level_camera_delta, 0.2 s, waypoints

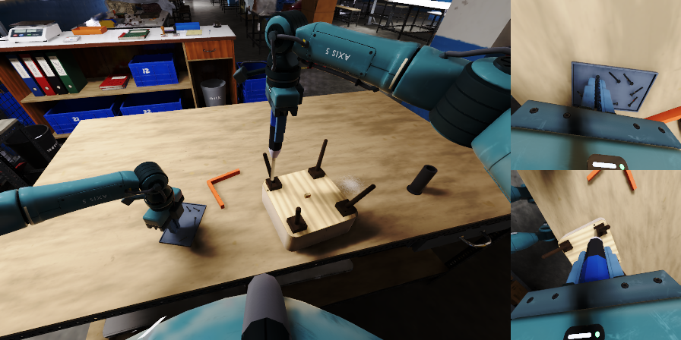R 53 286 440, -1 100 0, -13 0 99, 31. L -241 555 343, 0 100 0, 24 0 97, 6. Base. Head 2 43. Camera 576, 0 68 73, 100 0 0

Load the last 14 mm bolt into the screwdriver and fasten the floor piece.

R500501500500500500469 L501504500500500500502 B500500500 E501500
